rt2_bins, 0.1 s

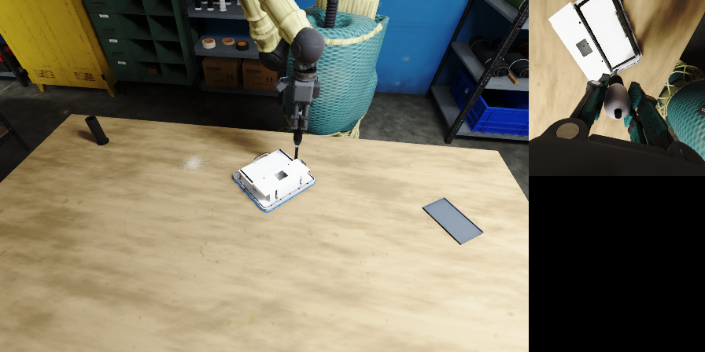R 514 101 206, 1 0 -100, -93 -37 -1, 32. Base. Camera 1216 382 750, -59 -34 -73, -50 87 -1

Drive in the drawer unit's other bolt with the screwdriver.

0 128 128 129 128 128 128 203 128 128 128
